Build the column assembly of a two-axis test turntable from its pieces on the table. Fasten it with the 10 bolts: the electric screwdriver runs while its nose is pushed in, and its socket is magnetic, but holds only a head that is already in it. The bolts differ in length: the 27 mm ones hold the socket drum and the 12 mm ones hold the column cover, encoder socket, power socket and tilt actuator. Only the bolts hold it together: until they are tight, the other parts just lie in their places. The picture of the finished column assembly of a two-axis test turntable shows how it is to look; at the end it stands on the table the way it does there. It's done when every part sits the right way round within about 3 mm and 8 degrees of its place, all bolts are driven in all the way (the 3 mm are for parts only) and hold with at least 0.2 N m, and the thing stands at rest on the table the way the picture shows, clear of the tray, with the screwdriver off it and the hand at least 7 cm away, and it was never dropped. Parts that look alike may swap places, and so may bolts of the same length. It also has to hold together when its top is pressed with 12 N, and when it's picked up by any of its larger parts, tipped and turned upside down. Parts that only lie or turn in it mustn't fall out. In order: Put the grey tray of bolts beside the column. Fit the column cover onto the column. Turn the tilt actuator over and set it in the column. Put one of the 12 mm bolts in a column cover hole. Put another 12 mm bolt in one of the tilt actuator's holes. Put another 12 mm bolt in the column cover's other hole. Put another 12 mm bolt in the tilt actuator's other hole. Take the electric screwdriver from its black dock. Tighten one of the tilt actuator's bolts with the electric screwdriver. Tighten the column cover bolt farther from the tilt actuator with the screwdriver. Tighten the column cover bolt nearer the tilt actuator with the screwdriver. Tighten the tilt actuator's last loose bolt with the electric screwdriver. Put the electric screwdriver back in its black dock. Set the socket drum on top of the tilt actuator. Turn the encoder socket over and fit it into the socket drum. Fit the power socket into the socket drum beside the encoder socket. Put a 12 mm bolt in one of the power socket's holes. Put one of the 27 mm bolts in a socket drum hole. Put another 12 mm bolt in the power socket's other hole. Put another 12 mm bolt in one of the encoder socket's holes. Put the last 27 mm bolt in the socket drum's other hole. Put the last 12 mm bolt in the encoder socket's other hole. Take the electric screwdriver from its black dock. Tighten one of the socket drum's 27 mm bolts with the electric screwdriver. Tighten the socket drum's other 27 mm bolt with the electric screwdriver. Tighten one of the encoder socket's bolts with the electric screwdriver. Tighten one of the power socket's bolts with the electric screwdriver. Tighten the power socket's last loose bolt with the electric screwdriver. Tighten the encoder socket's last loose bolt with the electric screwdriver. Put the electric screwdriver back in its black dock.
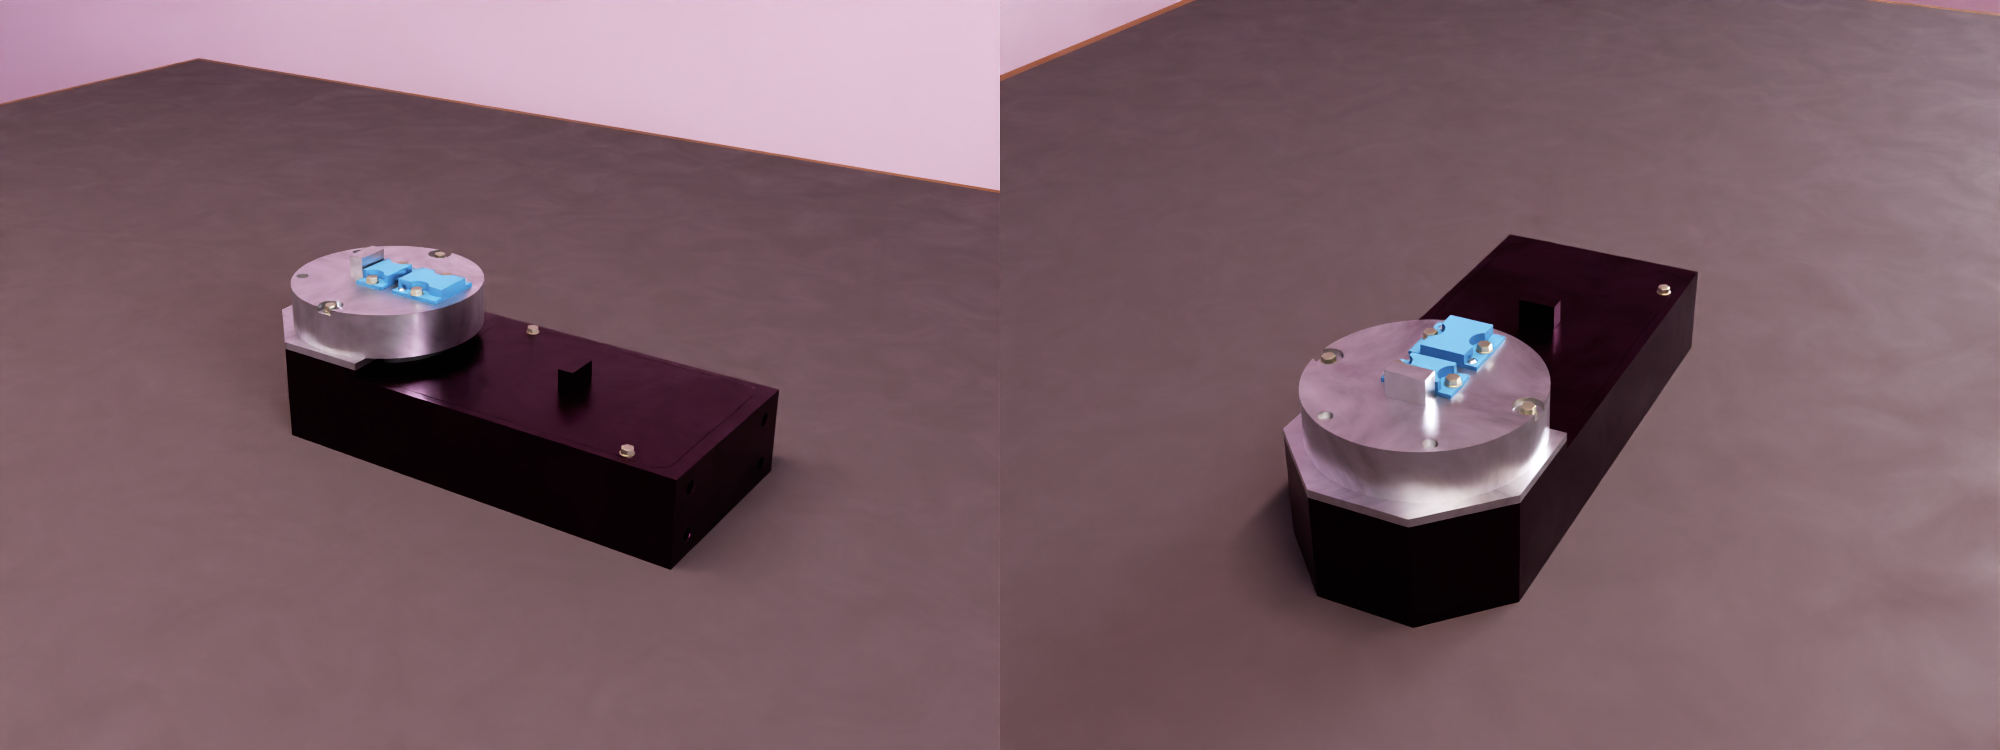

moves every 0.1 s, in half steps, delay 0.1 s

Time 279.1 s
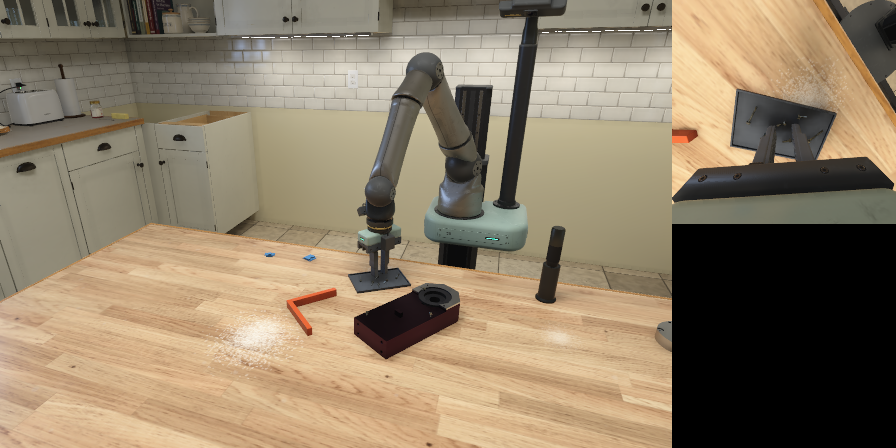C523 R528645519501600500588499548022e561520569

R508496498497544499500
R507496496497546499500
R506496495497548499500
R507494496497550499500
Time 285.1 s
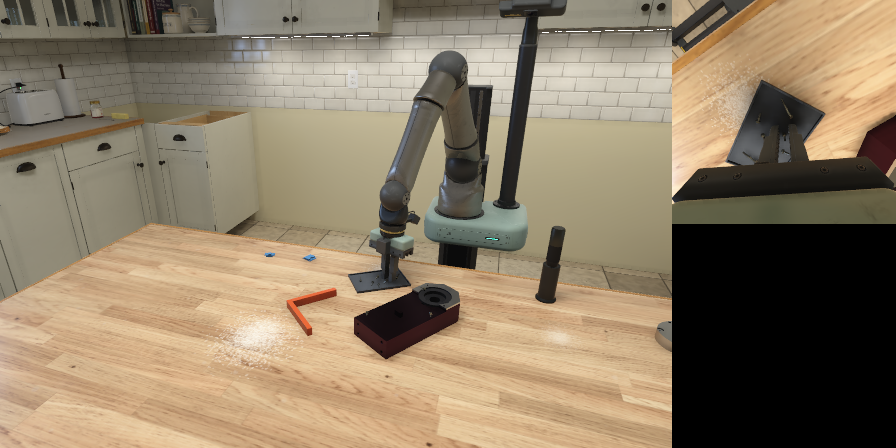C523 R534649517496600495573499432013e574519560

hold
R500502500500500500487
hold
hold
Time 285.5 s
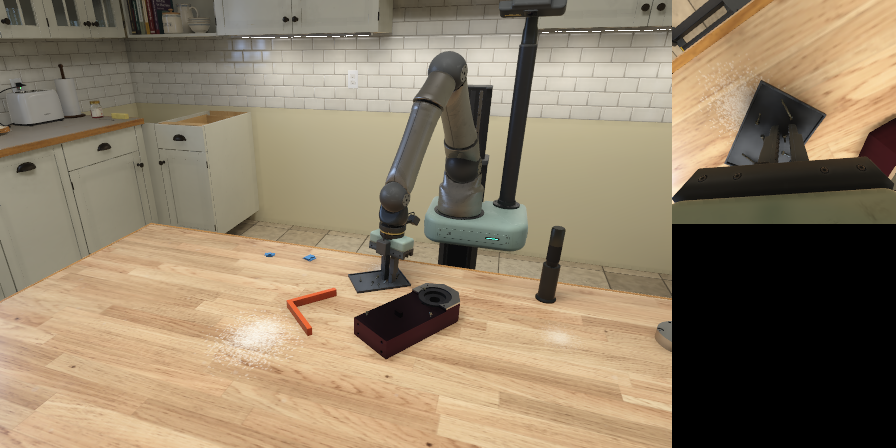C523 R534649517496600495573500432006e573519560

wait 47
R500498500
R500492500
R503482496503494496500
R505472493508488494500
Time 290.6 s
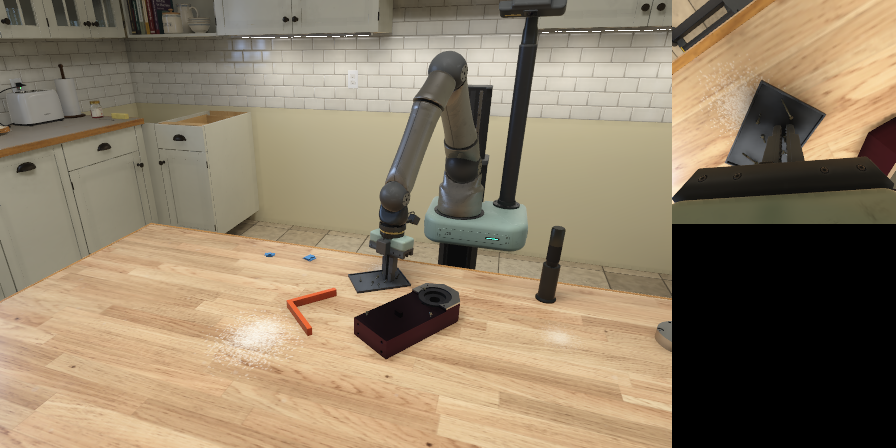C523 R534647516497600496575499433006e574519561

R510466484513478491500
R514462475517468489500
R517464471520462487500
R519466468525458487500
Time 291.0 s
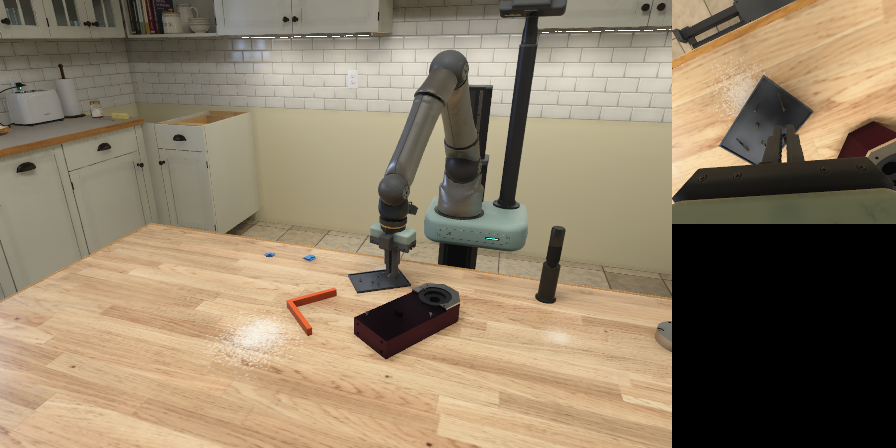C523 R537640512504600506586500449006e574520559

R520472465528454488500
R519476463529454492500
R519478466529456494500
R520480465529454496500
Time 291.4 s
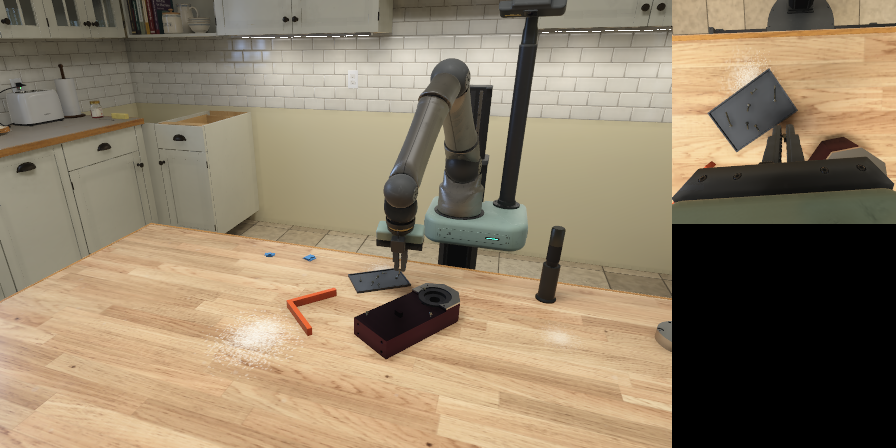C523 R541634504506596529598500481006e575526550

R520482465530454498500
R519484463530456502500
R519486463528456506500
R520488460528454506500
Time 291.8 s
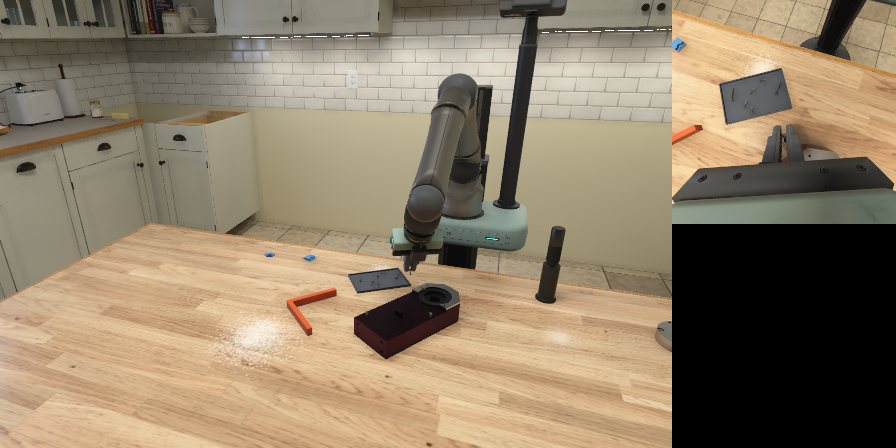C523 R546629495489585551598500521006e579535539

R522488460530454510500
R523490461527454513500
R523490461525454514500
R522492460524456517500
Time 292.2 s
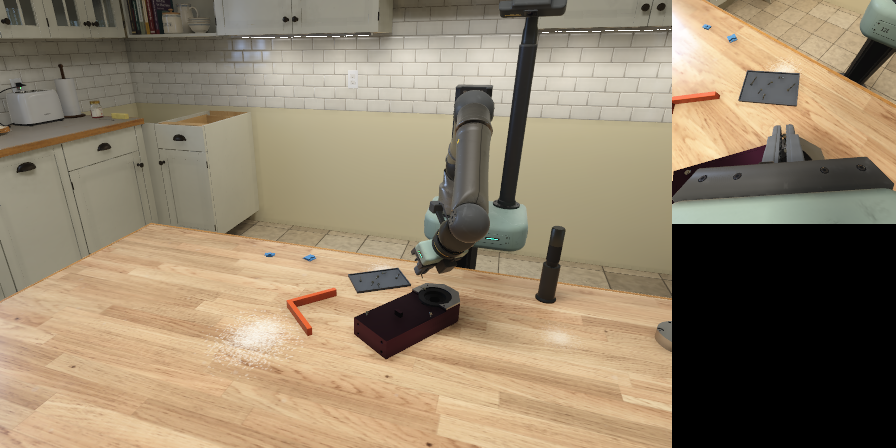C523 R550627487466573559586500550006e589544530

R524496459523456519500
R526500458522454520500
R526506458518454522500
R524510459515458521500
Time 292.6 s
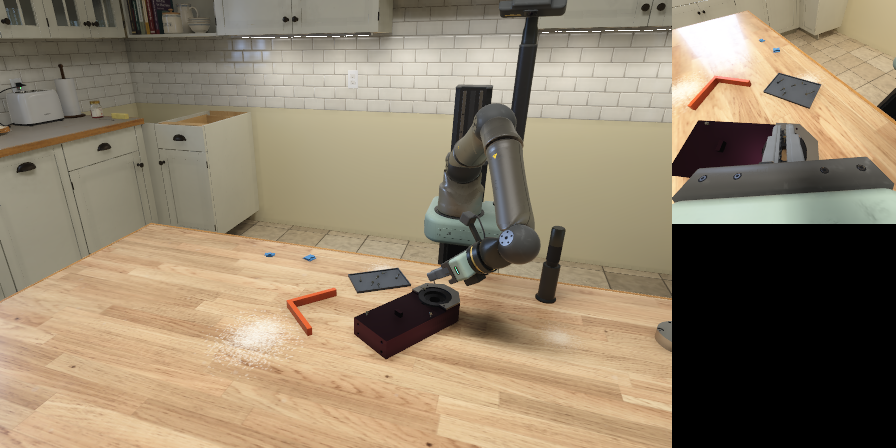C523 R556626478436556553564500577006e601550525

R520514465512466519500
R516520474510472515500
R511518483505482509500
R505514493502492504500
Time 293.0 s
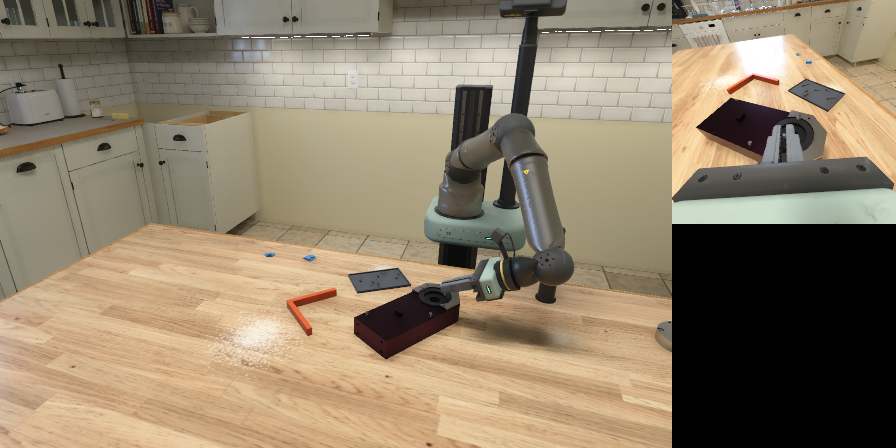C523 R560630471418542540543499590006e609555523

R501510497
R500508500
R500504500
hold
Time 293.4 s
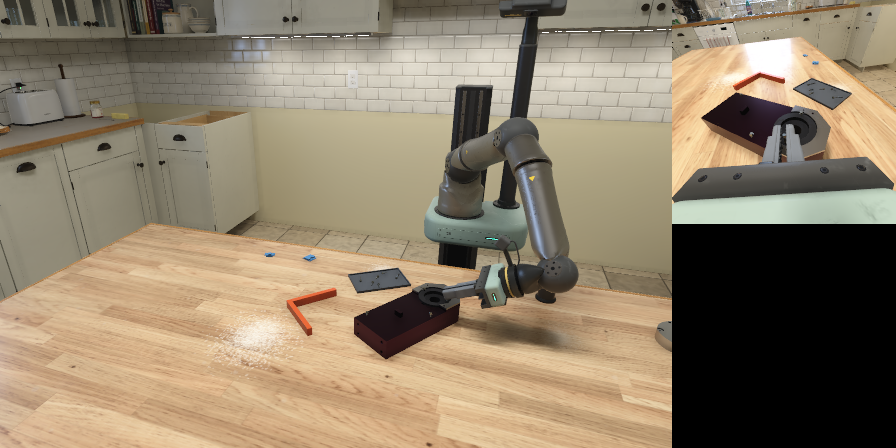C523 R560632470417541538542499591006e609556522

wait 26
R500502500
R500504500
R500506500
R499506498501500502500
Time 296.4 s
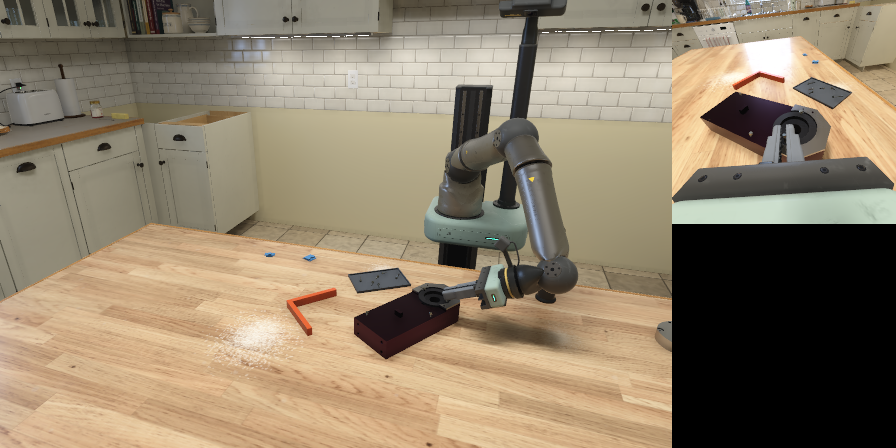C523 R560633470417541538542499591006e609557522

R499506498
R498504501
hold
R496504502
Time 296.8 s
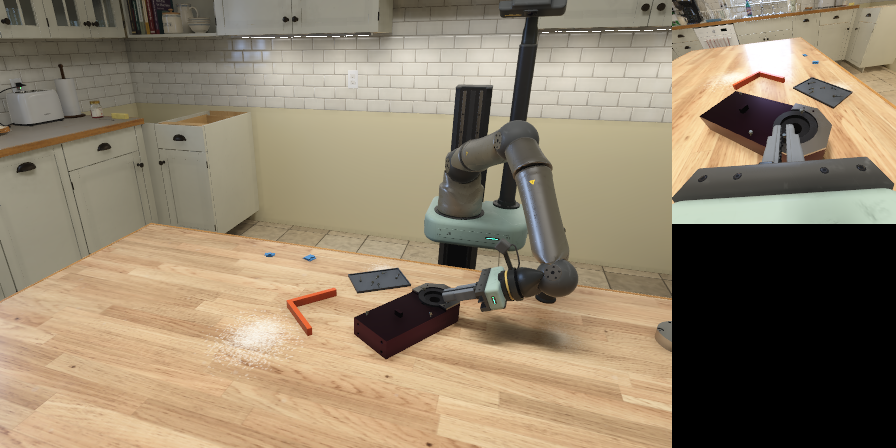C523 R560633470417540538542500591006e609558521

R497504504
hold
R501500497
hold
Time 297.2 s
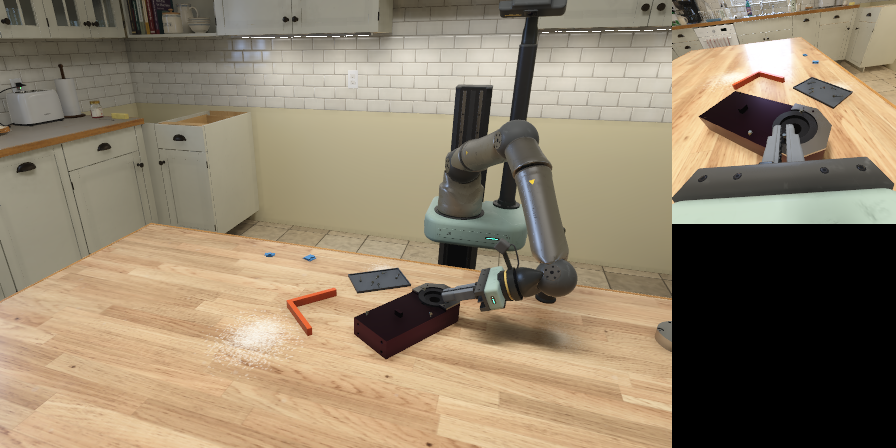C523 R560633470417540539542499591006e609558521

R501498497
hold
hold
hold
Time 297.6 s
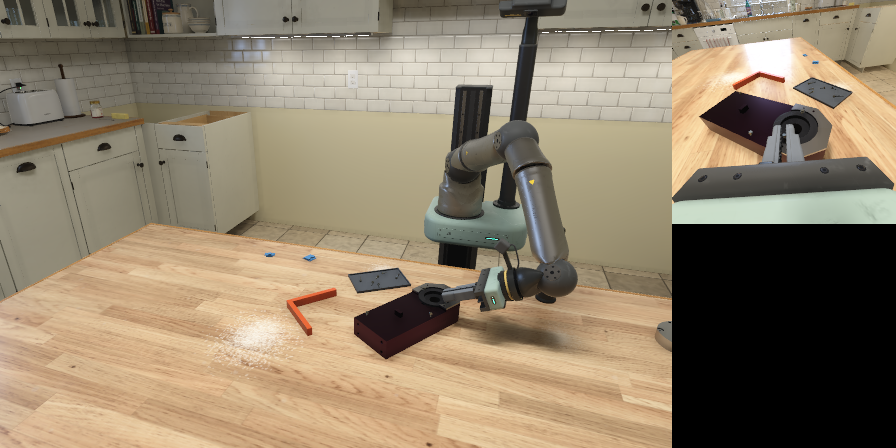C523 R560633470417540538542499591006e609558521

hold
hold
hold
hold
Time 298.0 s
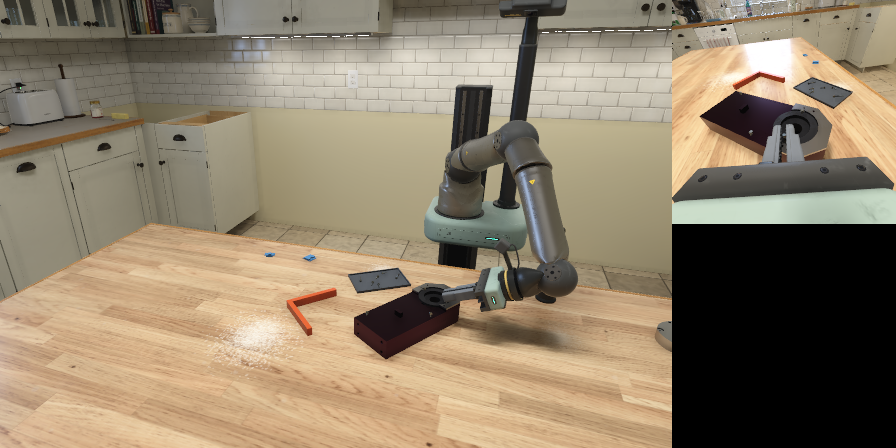C523 R560633470417540538542499591006e609558521

hold
hold
hold
hold
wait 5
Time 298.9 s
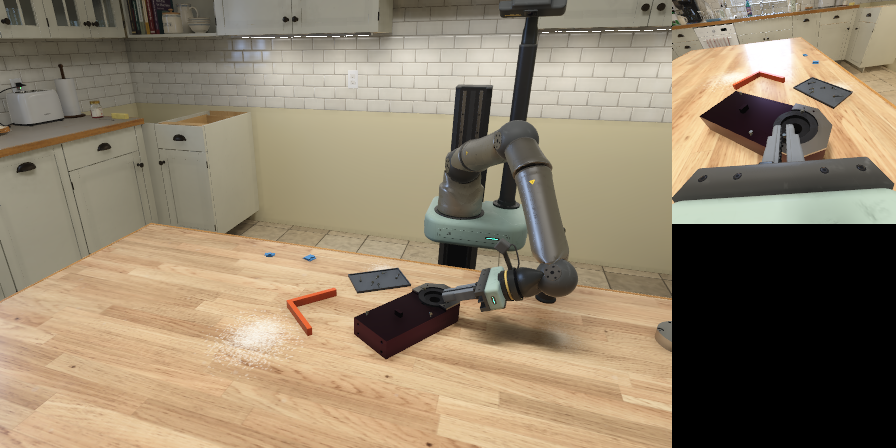C523 R560633470417540538542499591006e609558521

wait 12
R500500500
R500498500
R500496500
R500494500
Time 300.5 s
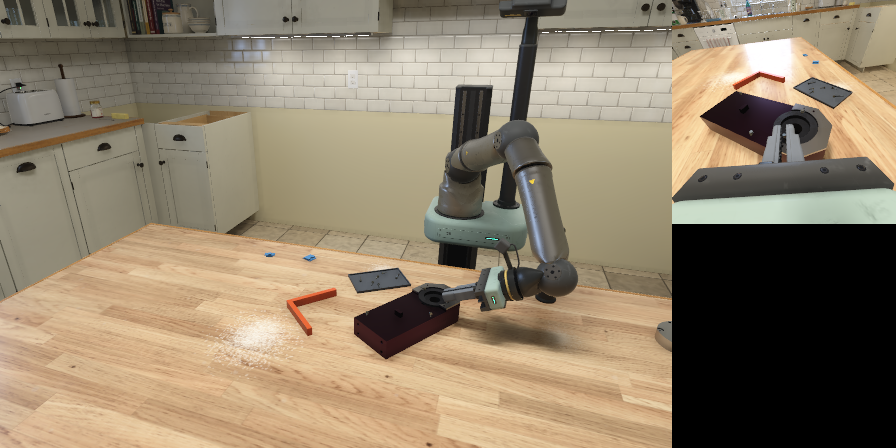C523 R560633470417540538542499591006e609557522

hold
hold
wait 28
R501502502
R501504502
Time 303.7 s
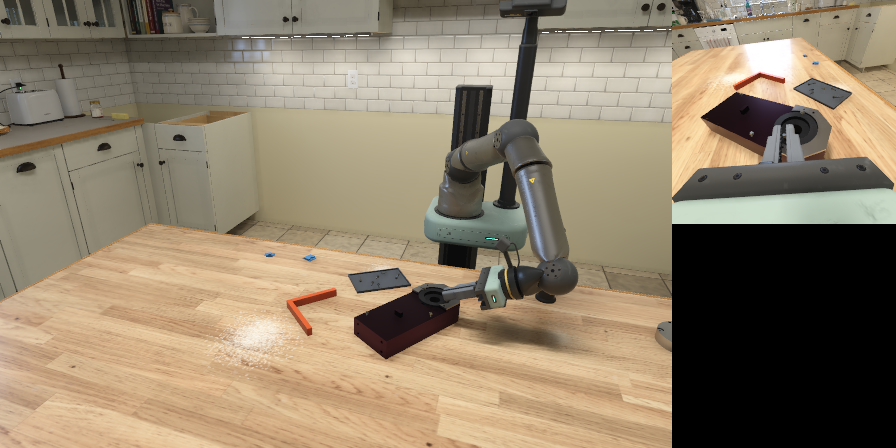C523 R560632470417540538542499591006e609557522

R501504502499498498500
R500504500
hold
R498502501
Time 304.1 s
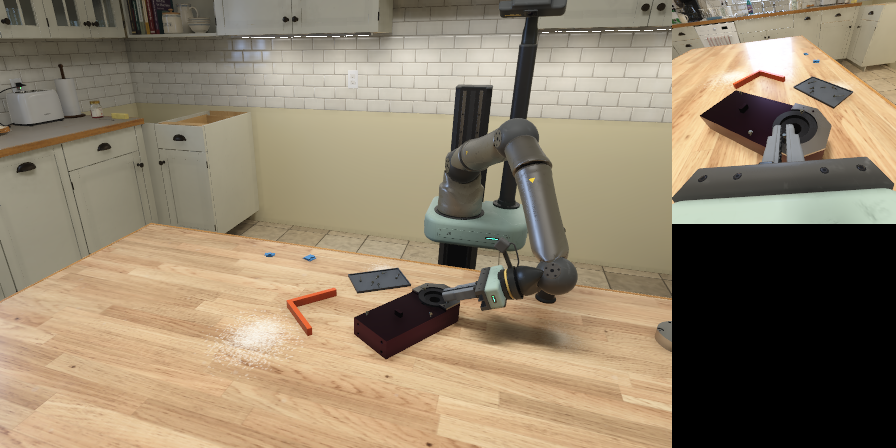C523 R560633470417541538541499591006e609557522

hold
R496502502
R496502502
hold
R501500502
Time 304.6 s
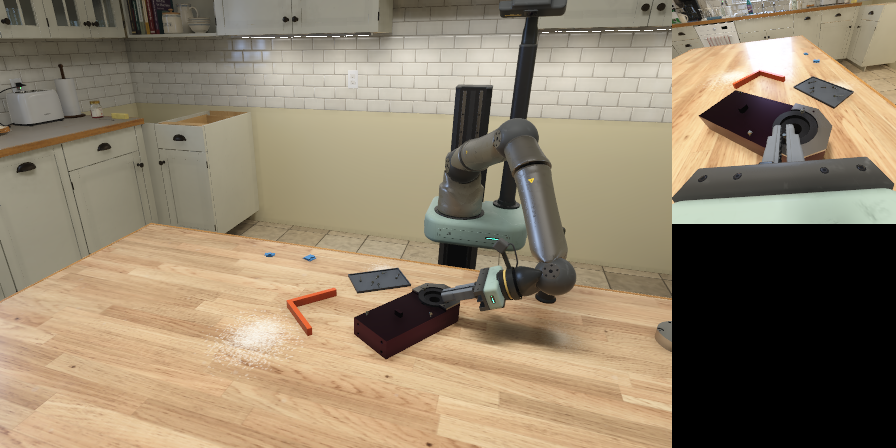C523 R560633470417541537541499591006e609556522

R502500504501500502500
R504502503502500504500
R503502501502500504500
R500500500503500505500
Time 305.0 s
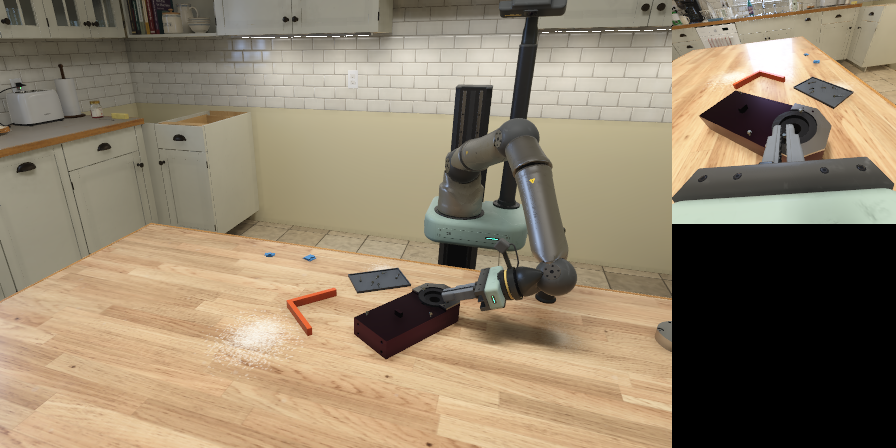C523 R560634471416540537541500591006e610557522

R499500498504500507500
R502500499505500511500
R502502499507500514500
R502504499508500516500
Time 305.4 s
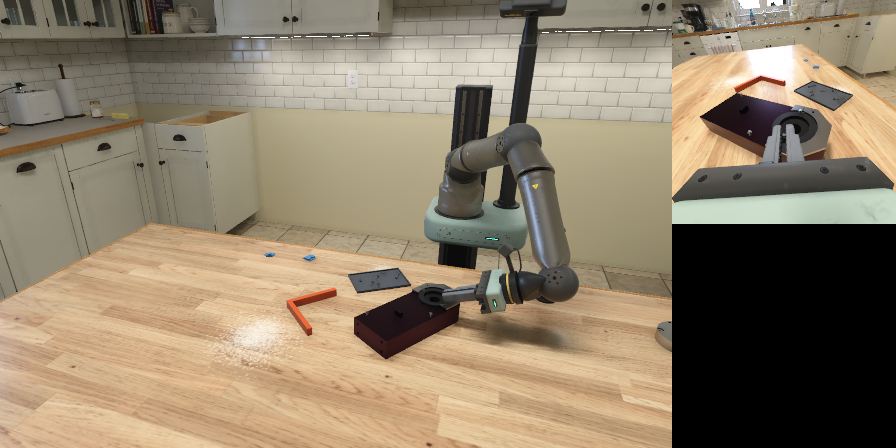C523 R561634470413531539541499591006e612562520

R502502499506500512500
R502502499502500508500
hold
R500500500500500500500
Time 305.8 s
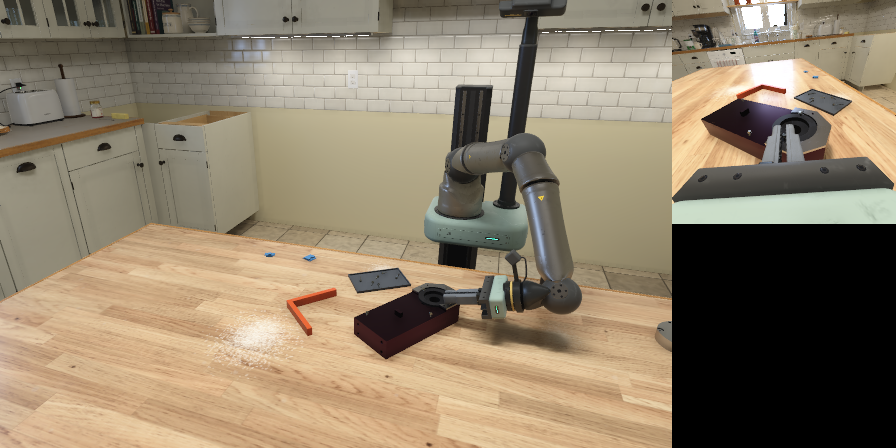C523 R561634470411524540541499591006e614565519

hold
hold
hold
hold
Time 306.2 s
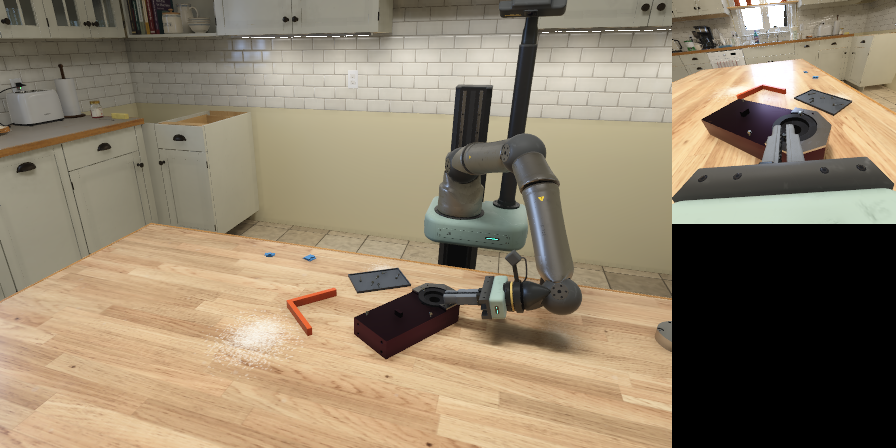C523 R561634470412524540541499591006e614565519

hold
hold
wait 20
R500502500
R500502500500500500515
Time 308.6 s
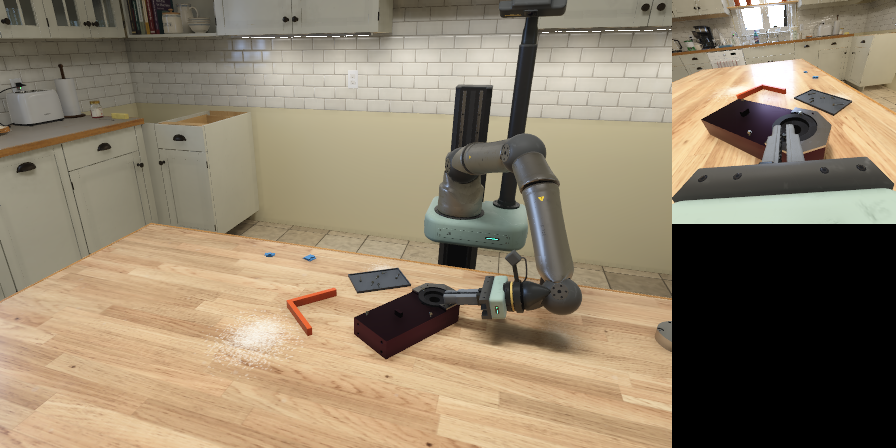C523 R561634470412524540541499591006e614565519

R500502500500500500506
hold
hold
hold
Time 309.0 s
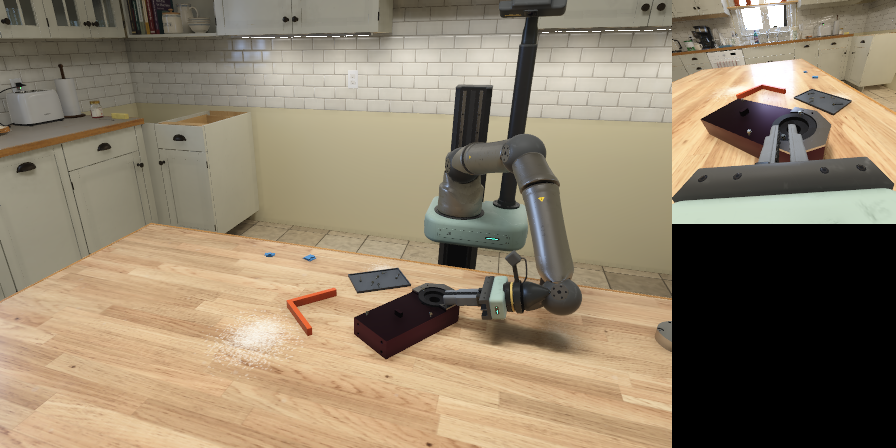C523 R561635470412524540541499591012e614565519

hold
hold
hold
hold
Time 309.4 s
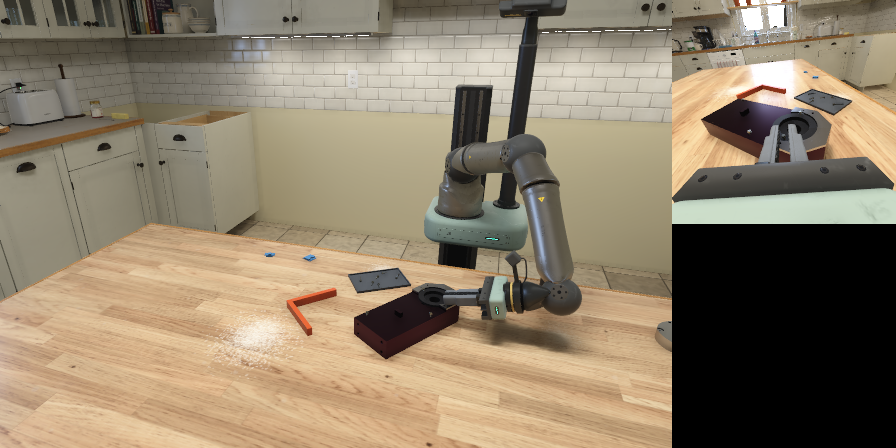C523 R561635470411524540541499591012e614565519

hold
hold
hold
hold
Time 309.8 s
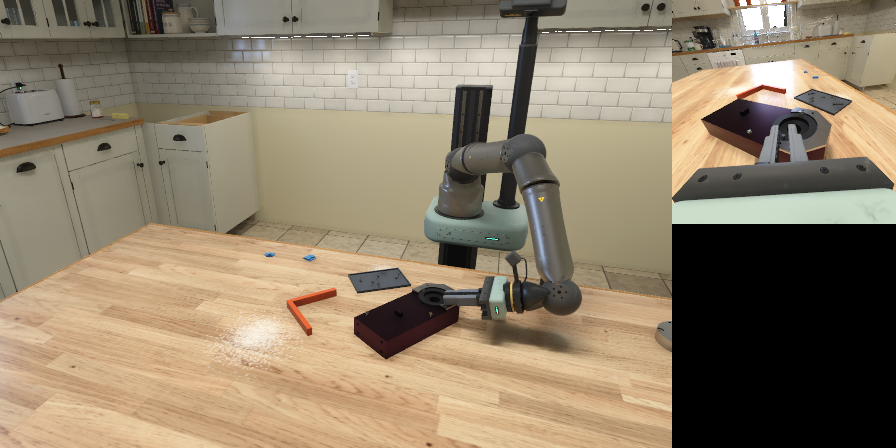C523 R561635470411524540541499591012e614565519

hold
hold
hold
hold
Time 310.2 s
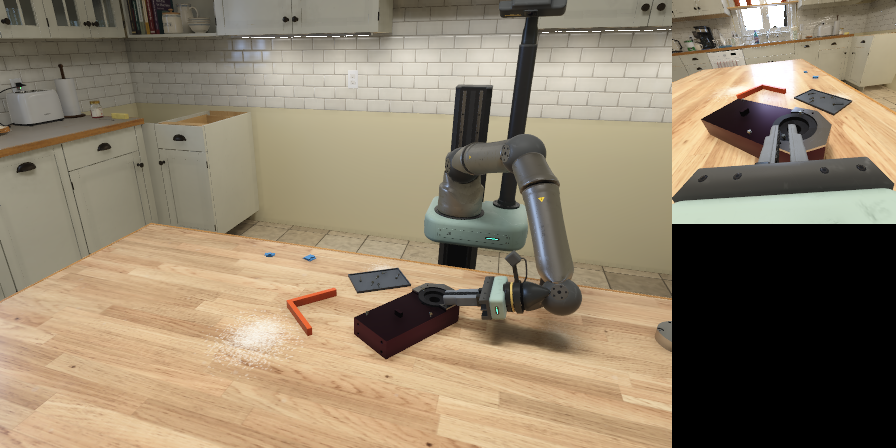C523 R561635470411524540541499591012e614565519

hold
hold
hold
hold
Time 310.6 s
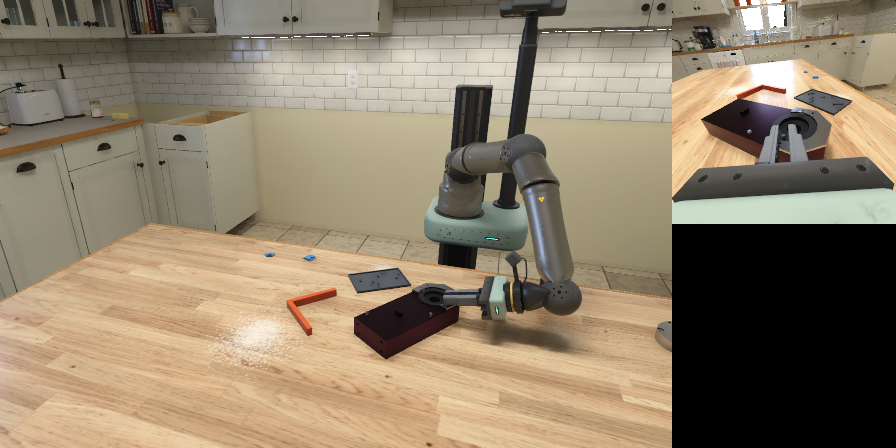C523 R561635470411524540541499591012e614565519

hold
hold
hold
hold
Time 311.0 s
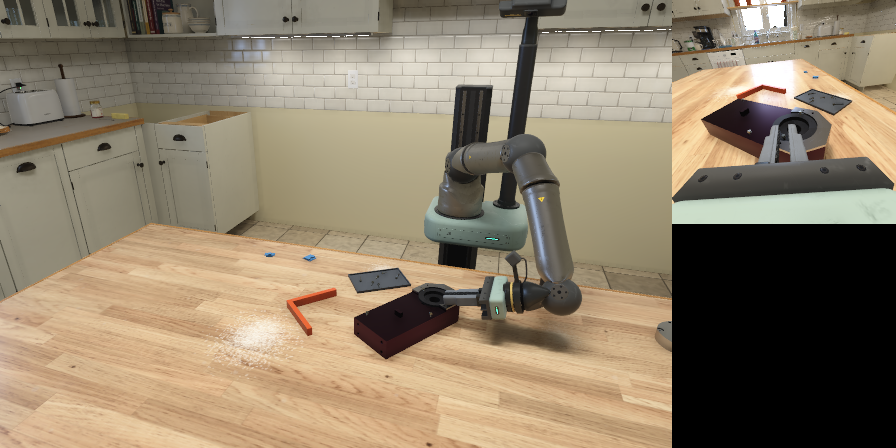C523 R561635470411524540541499591012e614565519

hold
hold
hold
hold
hold
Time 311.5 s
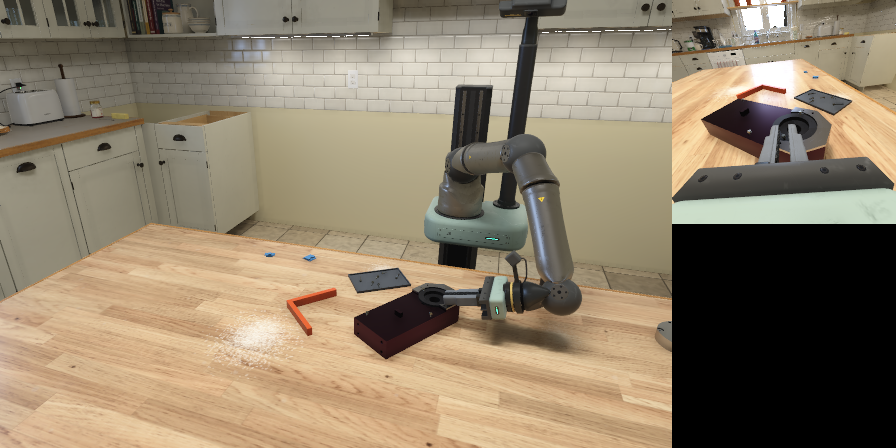C523 R561635470411524540541499591012e614565519

hold
hold
hold
hold
hold
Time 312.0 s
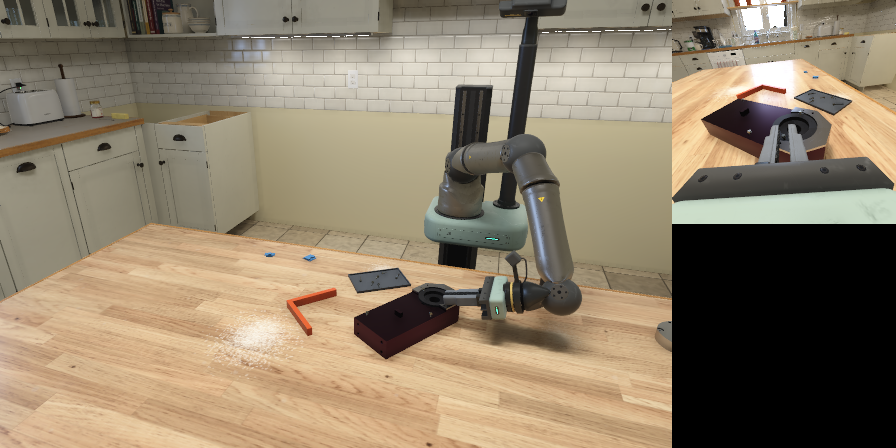C523 R561635470411524540541499591012e614565519

hold
hold
hold
hold
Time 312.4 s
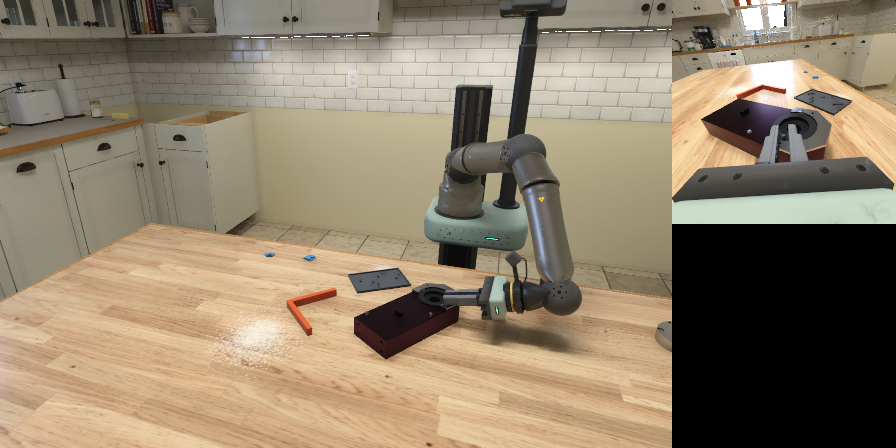C523 R561635470411524540541499591012e614565519

hold
hold
hold
hold
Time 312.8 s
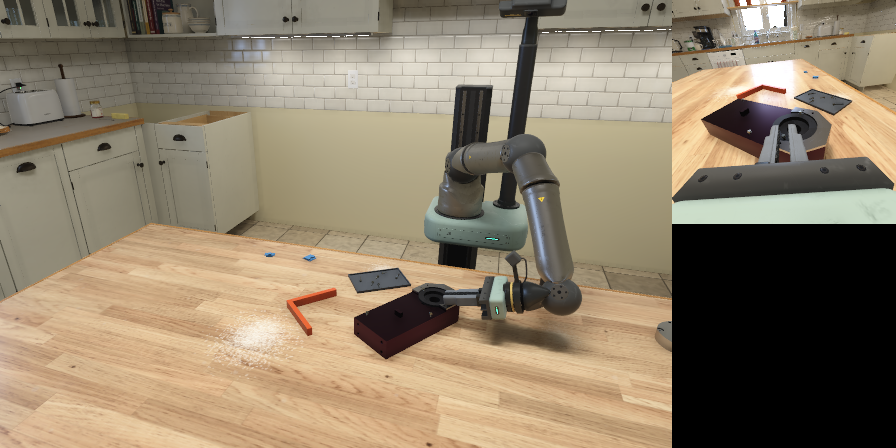C523 R561635470411524540541499591012e614565519

hold
hold
hold
hold
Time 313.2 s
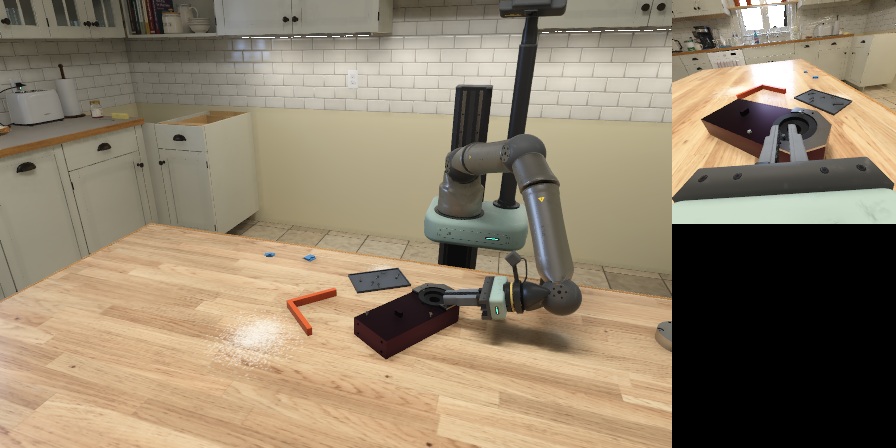C523 R561635470411524540541499591012e614565519

hold
hold
hold
hold
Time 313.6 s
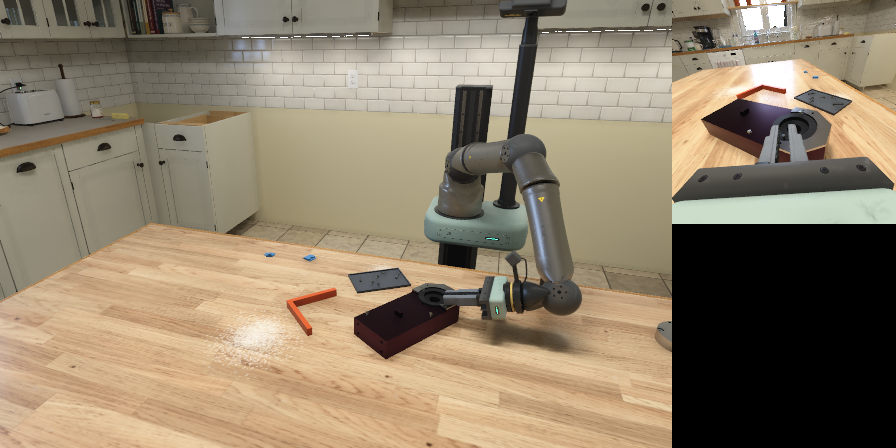C523 R561635470411524540541499591012e614565519

hold
hold
hold
hold
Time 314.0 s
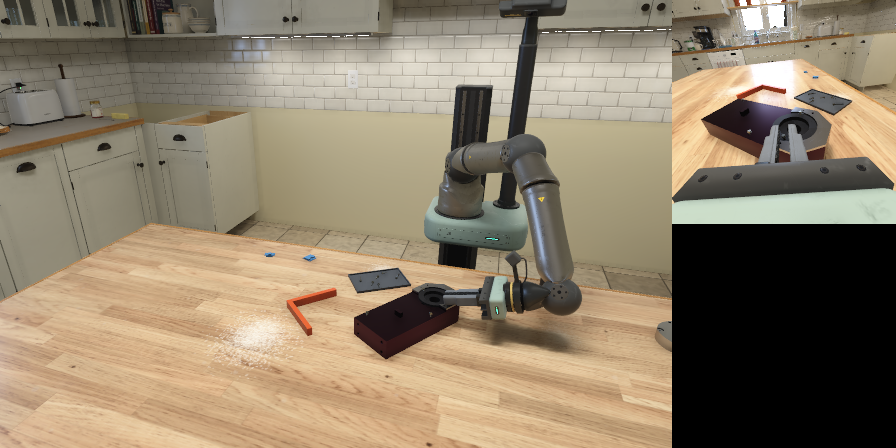C523 R561635470411524540541499591012e614565519

hold
hold
hold
hold
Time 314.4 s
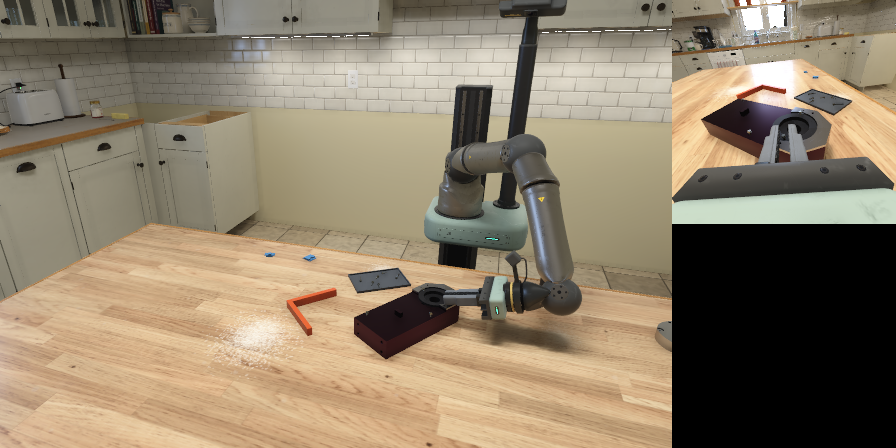C523 R561635470411524540541499591012e614565519

R500500500
R502498499
R504494500
R513486498498500496500
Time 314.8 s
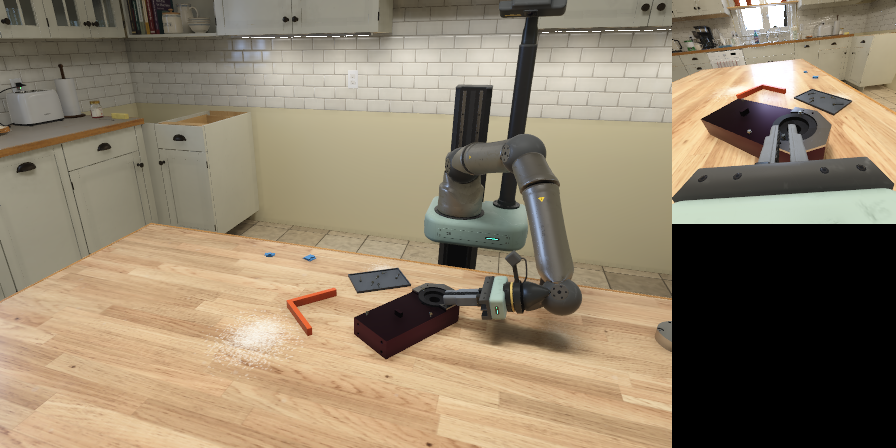C523 R561634470411524540541499591012e614565519

R520478499497500495540
R532468502495500487500
R547460505492498479500
R560452512488498472500
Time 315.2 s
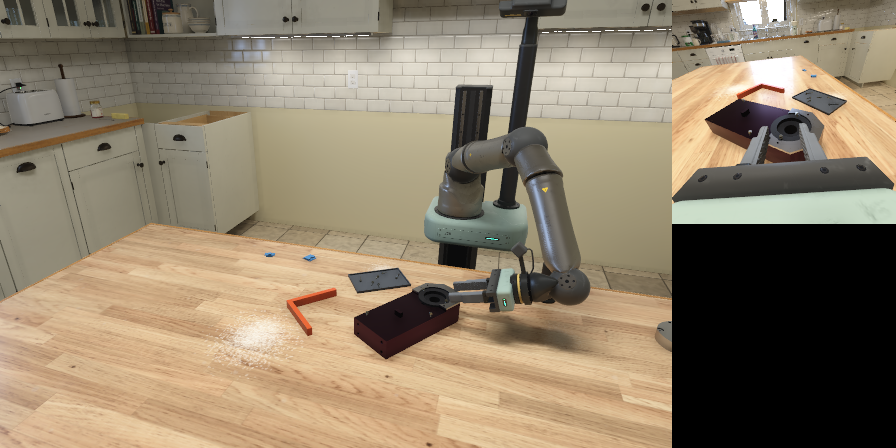C523 R567628470414532538540499591052e615556523

R570450518485498465500
R574446523484498459500
R576446526482498455500
R580450529481498454500
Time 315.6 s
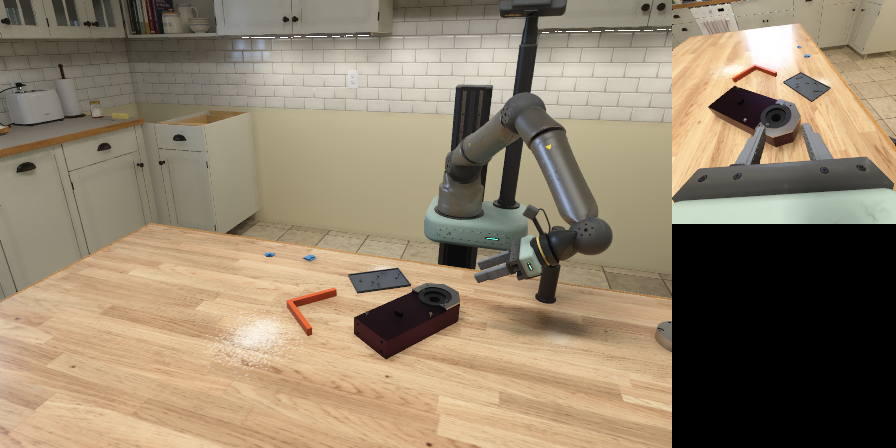C523 R583617475426559531538499593052e613535536

R584452529482498451500
R587452530481498449500
R586454532481498449500
R590458535482498451500
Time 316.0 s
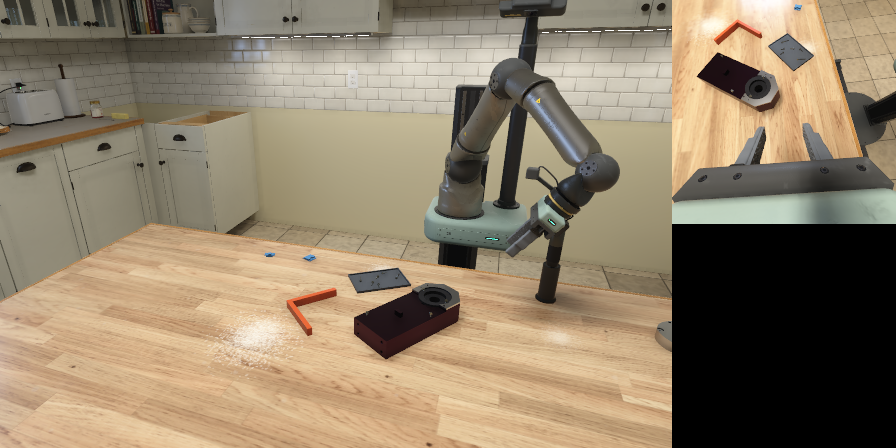C523 R604605483457589517535500594052e609518554

R589462533483498453500
R582472532484498456500
R575484529486498460500
R561494523491498469500
